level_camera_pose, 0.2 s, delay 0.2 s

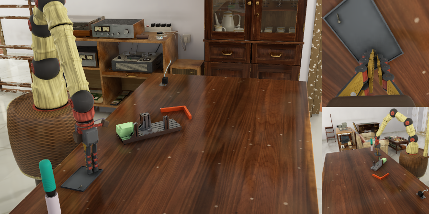R -303 787 1281, 0 100 0, -62 0 78, 6. Base. Camera 809, -2 39 92, 100 4 0
R424697570500600500438500578006 B500500500

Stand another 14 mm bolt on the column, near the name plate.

R429687573506600506437499577004
